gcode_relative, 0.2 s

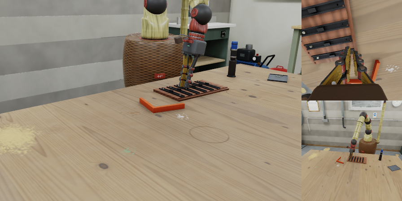R 626 21 67, 7 -19 -98, 95 30 1, 6. Base. Camera 1772 -334 389, -93 17 -32, 17 98 2

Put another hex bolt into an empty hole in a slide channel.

G91 G1 X-13.1 Y7.4 Z-6.3 A6.7 B2.0 C0.2 S6.6
